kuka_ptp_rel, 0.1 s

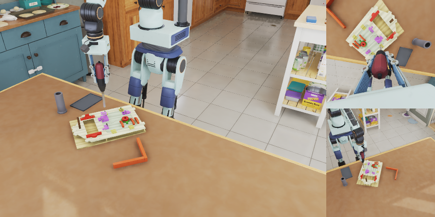R joints -6 39 6 92 -6 50 -13, 554 96 218, -2 -2 -100, 47 -88 0, 34. Torso joints 429. Base. Camera 1338 923 773, -71 -46 -54, -54 84 0

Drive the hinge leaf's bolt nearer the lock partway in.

PTP_REL {A1 -1.66, A2 0.75, A3 -1.05, A4 -0.28, A5 -1.09, A6 0.26, A7 2.19}
GRIP(0.0)
